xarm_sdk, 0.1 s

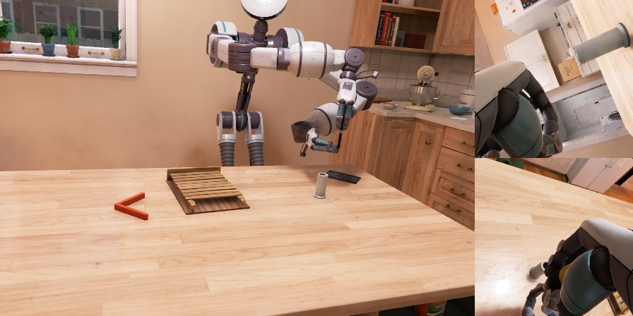R 782 135 278, -13 4 -99, 78 -61 -13, 20, tips 22 38 153, 34 78 155, 9 80 154. L 784 134 167, 77 64 -7, -64 75 -17, 0, tips 24 -49 133, 28 -65 136, 8 -56 78. Base. Camera 2050 -702 539, -91 30 -29, 29 96 8
right.set_servo_cartesian([782.3, 134.6, 278.0, -172.6, 3.0, 52.1])
right.set_gripper_position(145)
right.move_thumb(21.7, 38.4, 152.6)
right.move_index(33.5, 77.9, 154.5)
right.move_middle(9.0, 80.2, 153.8)
left.set_servo_cartesian([783.9, 133.9, 167.4, -112.3, 79.1, -72.2])
left.set_gripper_position(0)
left.move_thumb(24.1, -49.2, 132.9)
left.move_index(27.8, -64.6, 135.5)
left.move_middle(8.5, -56.1, 78.2)
base.move(0.0, 0.0, 0.0)

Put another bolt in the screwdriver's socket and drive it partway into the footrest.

right.set_servo_cartesian([781.4, 134.1, 276.0, -172.6, 3.0, 51.6])
right.set_gripper_position(39)
right.move_thumb(21.8, 61.5, 144.6)
right.move_index(31.9, 68.8, 151.8)
right.move_middle(8.1, 67.1, 148.6)
left.set_servo_cartesian([783.6, 133.8, 167.9, -112.0, 79.2, -71.8])
left.move_thumb(24.3, -53.1, 131.1)
left.move_index(28.6, -62.0, 133.6)
left.move_middle(8.5, -56.2, 78.1)
